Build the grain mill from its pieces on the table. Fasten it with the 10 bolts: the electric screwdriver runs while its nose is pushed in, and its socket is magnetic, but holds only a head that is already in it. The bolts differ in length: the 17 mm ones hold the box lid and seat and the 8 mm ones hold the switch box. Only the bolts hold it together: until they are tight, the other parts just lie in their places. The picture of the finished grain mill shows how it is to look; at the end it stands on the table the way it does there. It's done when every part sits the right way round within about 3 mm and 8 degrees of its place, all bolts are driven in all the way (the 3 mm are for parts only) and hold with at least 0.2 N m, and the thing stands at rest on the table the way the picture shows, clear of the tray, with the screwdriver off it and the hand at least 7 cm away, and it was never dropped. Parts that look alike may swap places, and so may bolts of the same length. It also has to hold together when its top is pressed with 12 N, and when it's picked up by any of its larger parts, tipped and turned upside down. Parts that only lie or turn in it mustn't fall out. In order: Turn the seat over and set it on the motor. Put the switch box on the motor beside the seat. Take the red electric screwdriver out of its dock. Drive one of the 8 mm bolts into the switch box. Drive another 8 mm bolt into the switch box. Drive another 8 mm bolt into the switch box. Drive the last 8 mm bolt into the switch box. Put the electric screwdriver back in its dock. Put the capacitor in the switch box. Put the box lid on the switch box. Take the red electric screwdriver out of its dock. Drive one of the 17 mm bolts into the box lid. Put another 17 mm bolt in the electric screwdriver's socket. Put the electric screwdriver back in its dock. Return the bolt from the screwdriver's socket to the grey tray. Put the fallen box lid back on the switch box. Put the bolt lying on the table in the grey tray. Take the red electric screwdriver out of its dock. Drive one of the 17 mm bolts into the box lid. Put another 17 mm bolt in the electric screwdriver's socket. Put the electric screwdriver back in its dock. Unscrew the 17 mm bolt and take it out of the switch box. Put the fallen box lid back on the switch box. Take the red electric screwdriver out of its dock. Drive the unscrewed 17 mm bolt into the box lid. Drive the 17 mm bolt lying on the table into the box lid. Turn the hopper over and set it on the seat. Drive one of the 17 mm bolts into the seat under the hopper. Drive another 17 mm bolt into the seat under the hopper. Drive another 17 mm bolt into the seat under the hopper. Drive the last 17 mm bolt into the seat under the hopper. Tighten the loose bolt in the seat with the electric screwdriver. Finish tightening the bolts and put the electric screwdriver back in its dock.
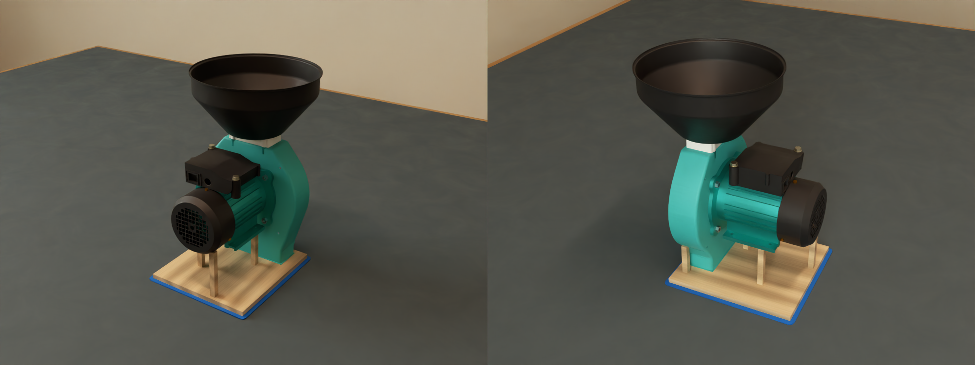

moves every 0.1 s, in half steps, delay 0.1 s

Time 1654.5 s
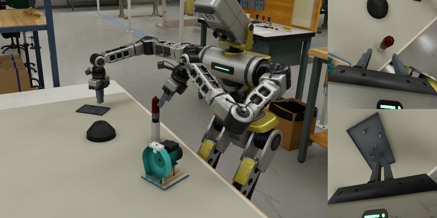C522 R421670684500600500547500588009e482605720 L499635596457586526549498587060e560622533

L493500509496506502500
L498500502
hold
hold
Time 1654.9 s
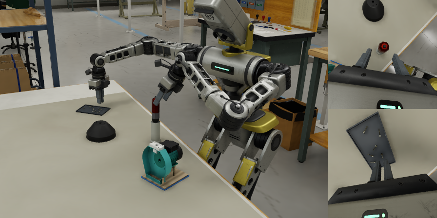C522 R421670684500600500547500588009e482605720 L497635597457587525553501585060e559622533

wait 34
L498502500
L496508502
L493516505
L487524508500500498500
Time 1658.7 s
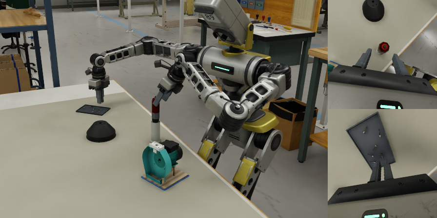C522 R421670684500600500547500588009e482605720 L497636598457586526552501585060e559622534

L483532510
L479538513
L479540513500498500500
L483538512
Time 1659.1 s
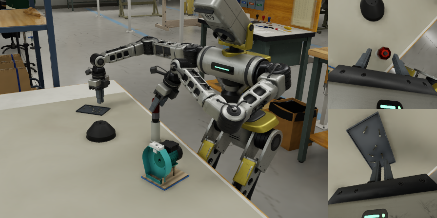C522 R421670684500600500547500588009e482605720 L492643600458587525552501585060e558625536

L485532510
L489524507
L493518505
L496510502
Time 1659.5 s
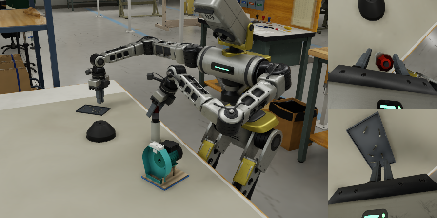C522 R421670684500600500547500588009e482605720 L489650602458587525552501586060e557629538

L498504500
hold
hold
L500500500500500500460
L500500500500500500460
